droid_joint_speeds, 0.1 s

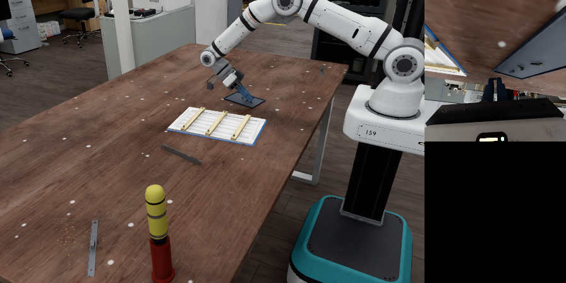R joints 91 64 71 -5 95 -19, 35 -500 39, -7 75 -66, -95 -25 -19, 6. Torso joints 463. Base. Camera 1252 -32 603, -76 -40 -51, -46 89 0

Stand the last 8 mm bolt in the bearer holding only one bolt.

[0.05, -0.49, 0.69, 0.41, -0.84, -0.88, 0.96, 0.000, 0.000, 0.000, 0.00]
